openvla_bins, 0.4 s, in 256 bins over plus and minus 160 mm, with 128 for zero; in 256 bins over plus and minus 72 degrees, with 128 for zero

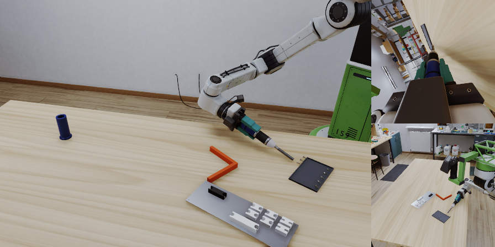R 257 31 1196, 74 58 -34, -14 63 77, 33. Base. Camera 721, 0 -85 -53

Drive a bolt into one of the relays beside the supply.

128 130 129 128 128 128 40 128 128 128
